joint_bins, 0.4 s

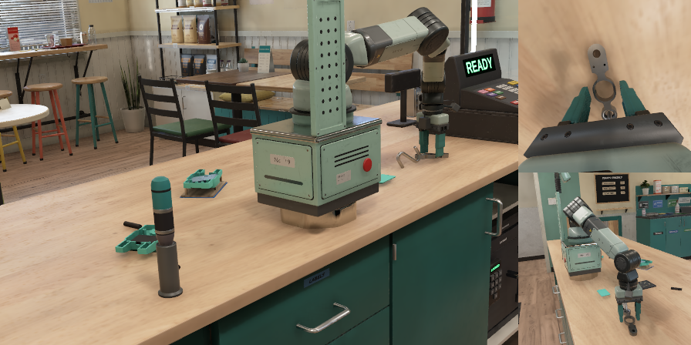R joints 104 78 39 64 -50 53 -138, 51 -641 33, 0 0 -100, -98 21 0, 54. Camera -1038 1251 552, 68 -69 -26, -72 -69 -5

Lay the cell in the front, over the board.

127 132 127 125 127 126 128 146
